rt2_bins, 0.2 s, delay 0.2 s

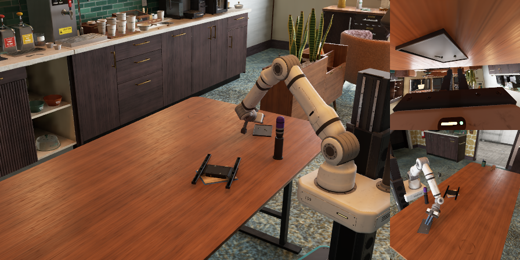R -166 -629 54, -81 -28 -51, 33 -94 -1, 12. Base. Camera 1498 866 930, -59 -71 -39, -77 64 0

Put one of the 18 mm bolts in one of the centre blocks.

0 128 128 124 128 128 128 227 128 128 128
